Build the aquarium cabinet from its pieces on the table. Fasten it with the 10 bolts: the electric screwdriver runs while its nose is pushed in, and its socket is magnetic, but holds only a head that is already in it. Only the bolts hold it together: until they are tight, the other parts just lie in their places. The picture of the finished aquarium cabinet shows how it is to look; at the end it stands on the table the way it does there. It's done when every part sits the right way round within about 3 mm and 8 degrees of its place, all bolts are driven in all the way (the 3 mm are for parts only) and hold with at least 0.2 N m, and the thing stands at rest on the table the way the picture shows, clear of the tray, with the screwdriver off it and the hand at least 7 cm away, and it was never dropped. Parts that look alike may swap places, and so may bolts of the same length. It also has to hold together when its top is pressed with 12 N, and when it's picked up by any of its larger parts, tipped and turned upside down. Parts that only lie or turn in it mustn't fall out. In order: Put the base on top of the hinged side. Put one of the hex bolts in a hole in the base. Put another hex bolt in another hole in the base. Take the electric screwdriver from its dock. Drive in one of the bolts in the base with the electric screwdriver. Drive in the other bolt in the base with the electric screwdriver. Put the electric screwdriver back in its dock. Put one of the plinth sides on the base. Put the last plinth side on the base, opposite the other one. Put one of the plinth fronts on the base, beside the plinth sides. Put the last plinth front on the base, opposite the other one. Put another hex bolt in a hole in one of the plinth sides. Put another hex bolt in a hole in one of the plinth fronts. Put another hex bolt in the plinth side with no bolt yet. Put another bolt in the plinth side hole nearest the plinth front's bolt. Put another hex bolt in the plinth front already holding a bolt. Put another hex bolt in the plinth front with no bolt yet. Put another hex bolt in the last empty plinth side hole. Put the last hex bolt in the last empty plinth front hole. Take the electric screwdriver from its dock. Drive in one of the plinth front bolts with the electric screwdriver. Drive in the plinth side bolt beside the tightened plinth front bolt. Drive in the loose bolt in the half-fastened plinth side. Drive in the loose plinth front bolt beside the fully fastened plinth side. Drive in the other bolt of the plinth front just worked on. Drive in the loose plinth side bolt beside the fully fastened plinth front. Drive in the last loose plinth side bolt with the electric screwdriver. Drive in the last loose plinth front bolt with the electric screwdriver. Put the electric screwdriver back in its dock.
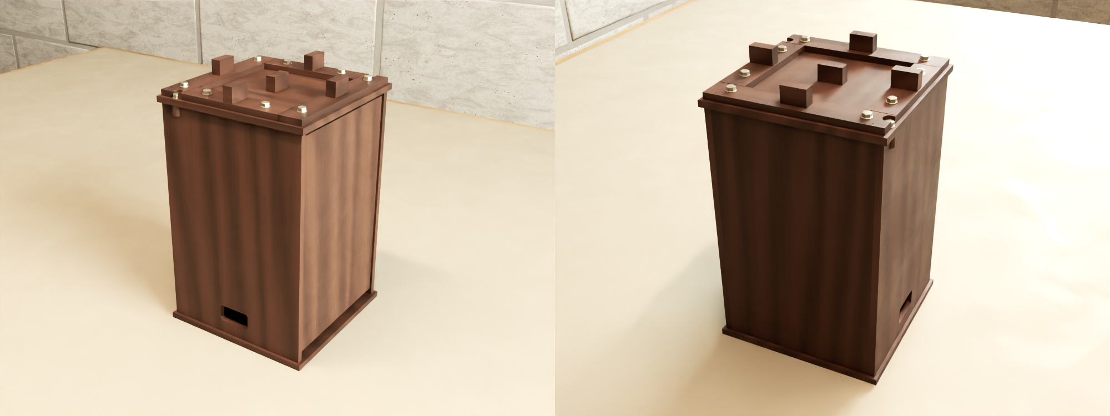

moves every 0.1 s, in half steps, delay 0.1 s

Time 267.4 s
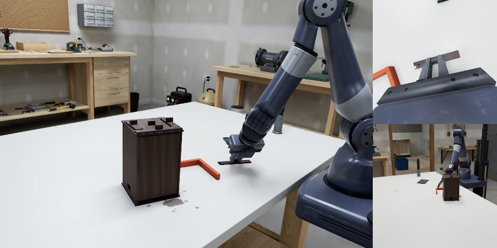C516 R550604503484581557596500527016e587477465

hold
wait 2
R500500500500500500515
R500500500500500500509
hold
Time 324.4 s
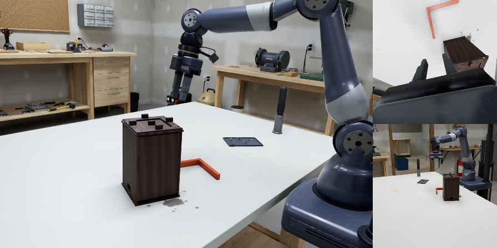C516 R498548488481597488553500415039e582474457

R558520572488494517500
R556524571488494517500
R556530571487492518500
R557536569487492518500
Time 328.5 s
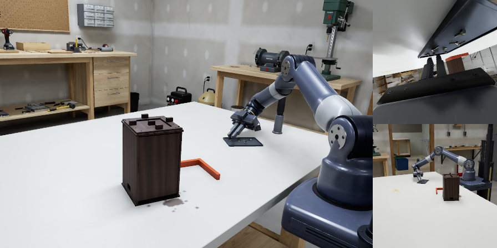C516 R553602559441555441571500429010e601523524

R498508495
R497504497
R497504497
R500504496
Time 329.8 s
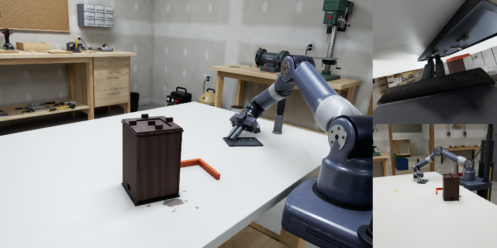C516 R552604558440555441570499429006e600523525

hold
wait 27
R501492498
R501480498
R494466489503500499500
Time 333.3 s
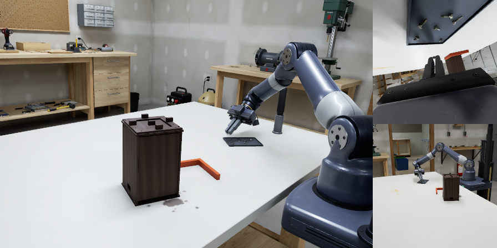C516 R548594551443559443571500430006e598512519

R459446425513494486500
R458448427515494485500
R455450428517492486500
R455452430517492486500
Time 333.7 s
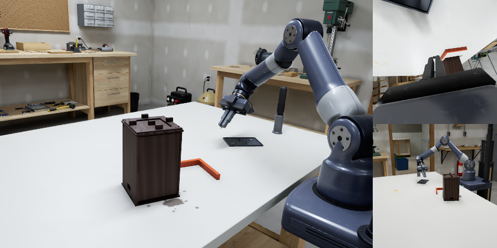C516 R538583535453571448574500433006e593494504

R452450431517492486500
R454450431517492486500
R455448434518492484500
R457446435520492485500
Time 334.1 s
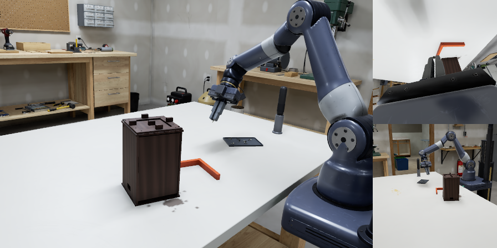C516 R528572520464582455578500437006e589483487

R459450434520492485500
R458452431520492485500
R456454430522492486500
R457454429522492486500
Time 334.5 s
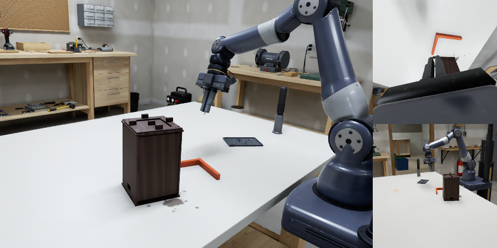C516 R518562506477592467581500442006e587476472

R458456427522492486500
R454460425522492486500
R453462424521492487500
R453468424521492487500
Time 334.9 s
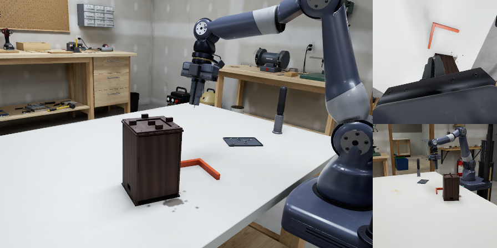C516 R508553490489598482585500447006e586473460

R452476422521492487500
R452484420521492487500
R452488420521492487500
R450490421520492489500
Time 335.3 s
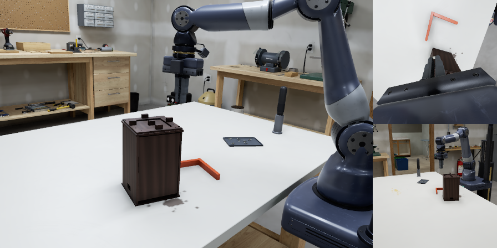C516 R498548473499600498588500452006e579474453

R448494420519492491500
R448498420519492491500
R449500423519494491500
R450502421518494493500
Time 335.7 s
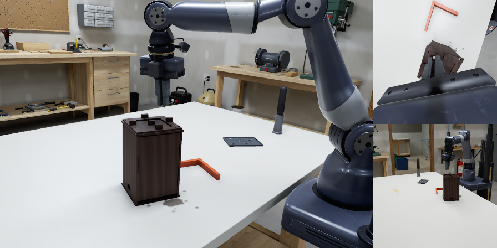C516 R486547456507599514590500457006e568479445

R453504422517494492500
R459506429514496493500
R464508438511496496500
R471510452508496497500
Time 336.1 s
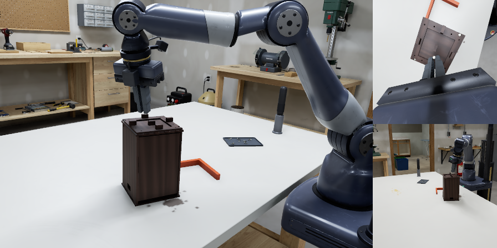C516 R476548439512596526592500460006e554490435

R483516470504498500500
R491516485
R500506496500500500500
hold
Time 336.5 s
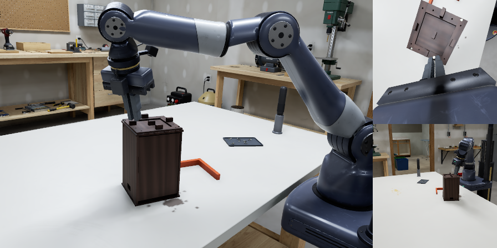C516 R472551433512595529592500461006e549496430

hold
R502498501
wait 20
R503502499
R503508499502500501500
R503510499
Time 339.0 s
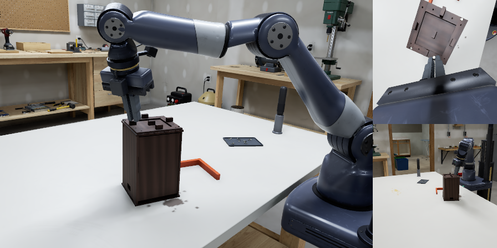C516 R472551433512595529592500461006e548497430

R502510501
R502508501
R502508501
hold
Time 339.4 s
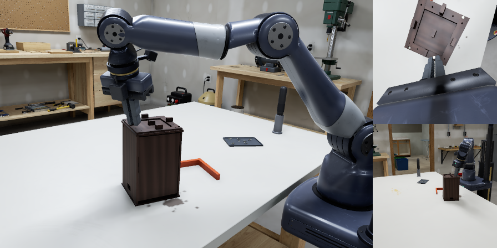C516 R472554433512595530592500461006e548497430

R502504501
hold
R504502502
R504502500
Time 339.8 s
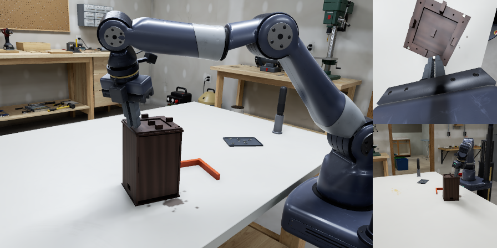C516 R472555433512595530592500461006e548497430

R503502499
R502502501
R502502501
hold
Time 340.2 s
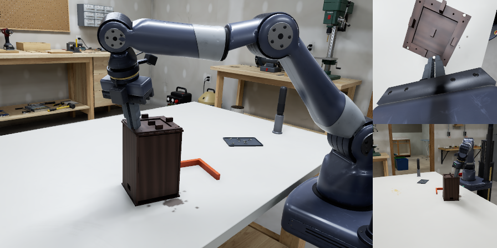C516 R472556433512595530592500461006e548497430

hold
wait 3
R502498501500500500514
R502498501500500500506
hold
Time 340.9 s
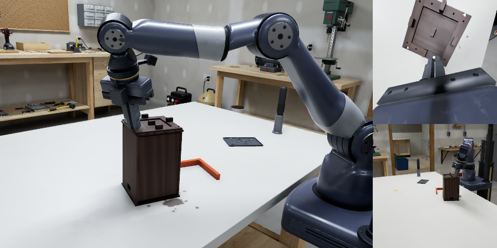C516 R472556433512595530592500461009e548497430

hold
hold
hold
R504494500
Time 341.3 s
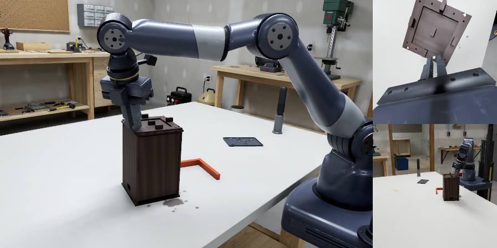C516 R472556433512595530592500461012e548497430

R504490500
R502482501
R502476501
R502478501
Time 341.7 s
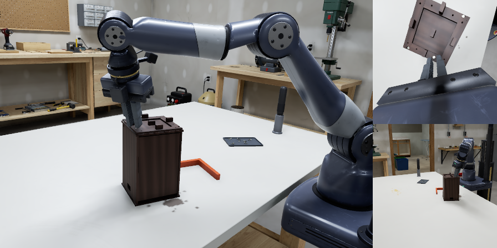C516 R472554433512595530592500461012e548497430

hold
hold
hold
hold
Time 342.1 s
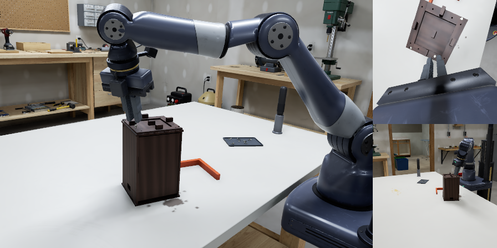C516 R472552433512595530592500461012e548497430

hold
hold
hold
hold
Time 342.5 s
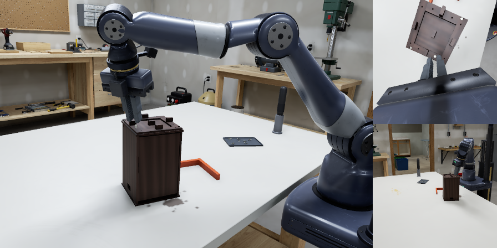C516 R472552433512595530592500461012e548497430

hold
hold
hold
hold
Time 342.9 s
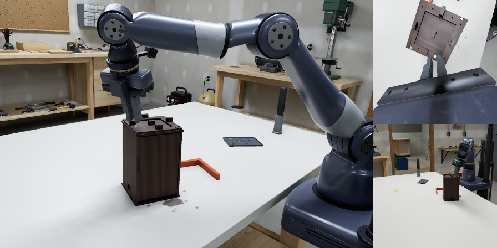C516 R472552433512595530592500461012e548497430

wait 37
R504496502
R506484507
R513472515497502501512
R528472535494504504500
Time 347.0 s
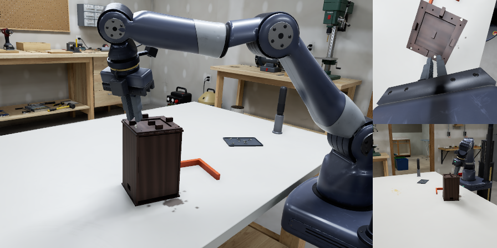C516 R472550434512595530592500461012e549496430

R545478557489506506500
R555484573486510507500
R558488581483512508500
R558494581481512509500
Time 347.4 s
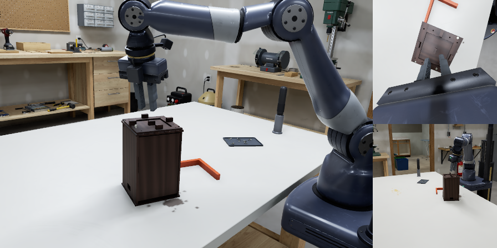C516 R480546445510597522590501457024e559485437

R562498582480512511500
R563502580480514511500
R563504580479514513500
R558508576479514513500
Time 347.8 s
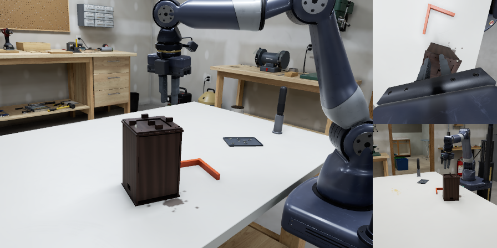C516 R493546462504600507586500448024e574476447

R558512576478514514500
R556520575480514515500
R556526575480516515500
R554530574479516517500
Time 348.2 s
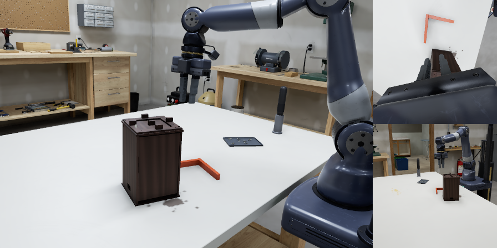C516 R505549478493599491580500440024e586471453

R551530573481516518500
R551536573481516518500
R550542570480516520500
R551548567480516520500
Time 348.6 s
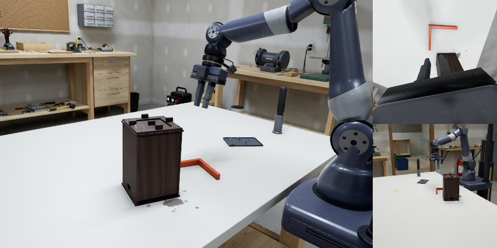C516 R516556494478595478572500430024e592471460

R550548564482516521500
R549546563484516521500
R549544563485516520500
R550546566485516520500
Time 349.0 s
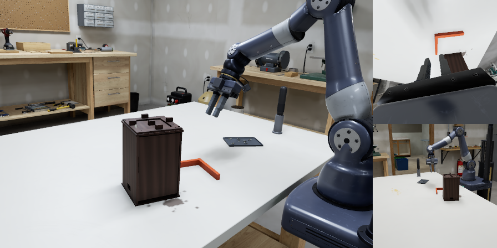C516 R527567509460586468563501422024e594473470

R549548568485514520500
R549546568487514520500
R550544570488514521500
R553550572488514521500
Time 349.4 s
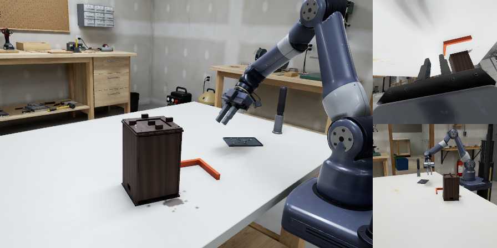C516 R537577523444575464554500416024e597479485

R552552569489514519500
R551554568490512517500
R546550564493510516500
R538548556494510515500
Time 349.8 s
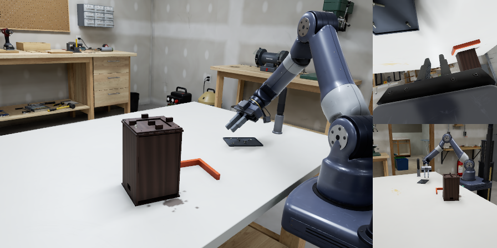C516 R548588539430562465545500411024e602490502

R530544546495508511500
R517536530498504505500
R509528515499502502500
R502516505
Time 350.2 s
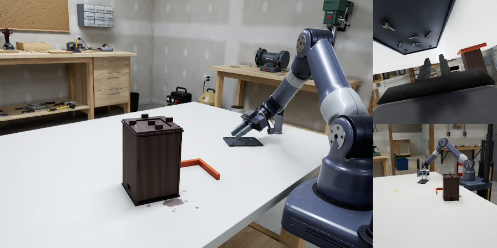C516 R555597549423555466541500409024e607502513

hold
hold
hold
hold
hold
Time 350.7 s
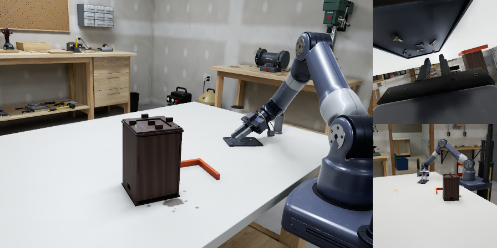C516 R555600550423555466540500408024e607504515

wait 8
R499500497500500500487
R497504497
R497508497
R497510497
R497510497
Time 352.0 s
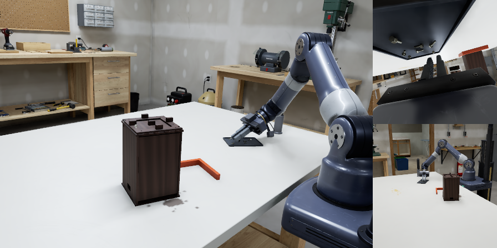C516 R555601549423555466540500408011e607504515

R497510497
R495510496
R497508497
R499504497
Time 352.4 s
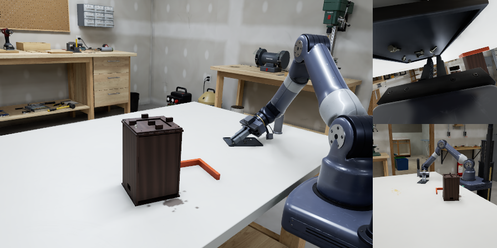C516 R554603549423555466540500408011e606505516

R499502497
R499502497
R499502497
R501498498500500500489
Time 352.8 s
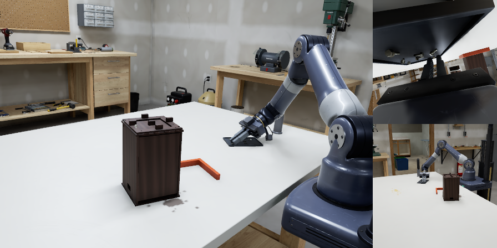C516 R553604549423554466540500408011e606506516

hold
hold
hold
hold
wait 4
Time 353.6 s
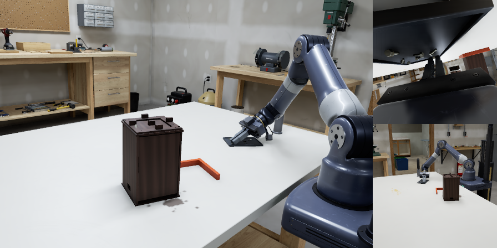C516 R553604549423554466540500408006e606506516

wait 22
R500488500
R499474497
R491456481502494496500
R480446461504488491500
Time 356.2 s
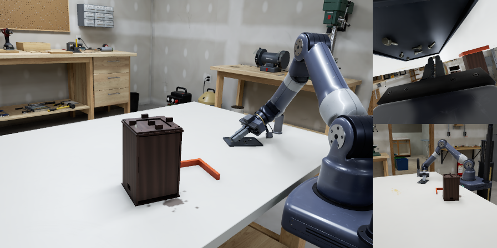C516 R553600548424555466540500409006e606504515

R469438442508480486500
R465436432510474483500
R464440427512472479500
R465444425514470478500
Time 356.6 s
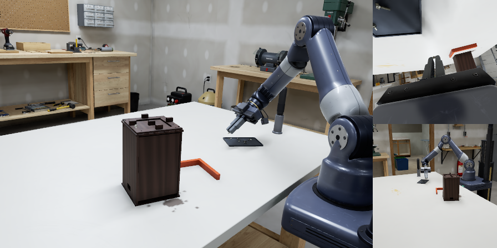C516 R546587536436565459554500416006e601492503

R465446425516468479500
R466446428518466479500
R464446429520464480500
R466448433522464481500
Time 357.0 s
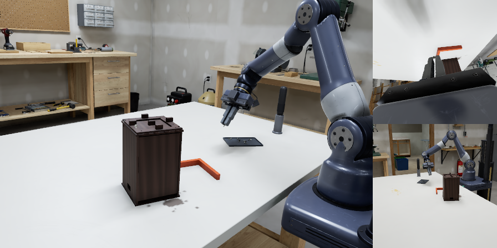C516 R539576520459580456573500432007e595481487

R467450435523466484500
R467450435524464485500
R467452435526464485500
R467454435526464485500
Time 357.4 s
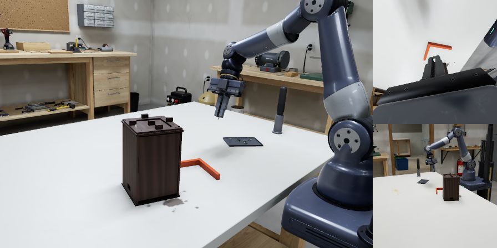C516 R531565506481591463589500454006e592474472

R468456433527464488500
R466456433528464491500
R468458429529464493500
R468462429528464495500
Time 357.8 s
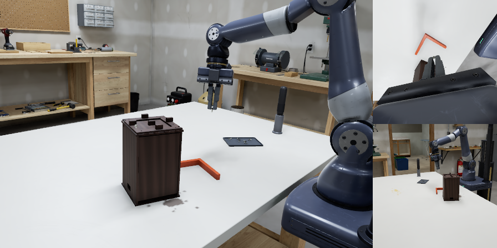C516 R524556491497598481598499479006e592471459

R468466424528464497500
R469470423529464500500
R466478424528466501500
R460482419527466503500
